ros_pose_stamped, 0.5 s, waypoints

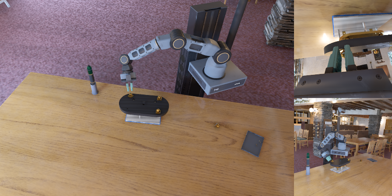R 21 -605 121, 64 -10 -76, 21 98 4, 12. Base. Camera 969 -854 1088, -63 25 -73, 35 94 1
pose: {position: {x: 0.0210, y: -0.6048, z: 0.1209}, orientation: {x: 0.105, y: 0.932, z: -0.015, w: 0.347}}
gripper: {position: 0.0121}
base: {forward: 0.0000, left: 0.0000, turn_left: 0.000}

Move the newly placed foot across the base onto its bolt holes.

pose: {position: {x: 0.0259, y: -0.6093, z: 0.3070}, orientation: {x: -0.012, y: 0.932, z: -0.068, w: 0.356}}
